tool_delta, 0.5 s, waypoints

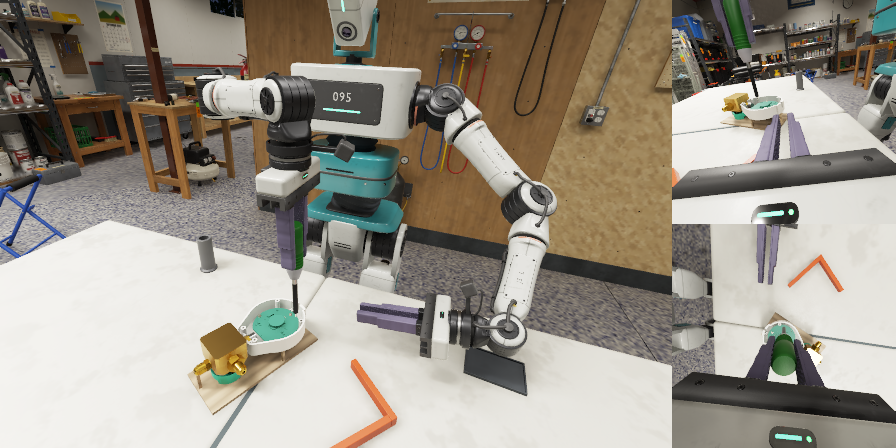R -61 305 467, 2 100 1, -34 1 -94, 33. L 79 454 491, -93 15 34, 34 0 94, 14. Base. Camera 540, 2 45 89, 100 -4 0

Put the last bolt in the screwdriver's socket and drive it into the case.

R483527531499500500467 L503499479500500500500 B500500500
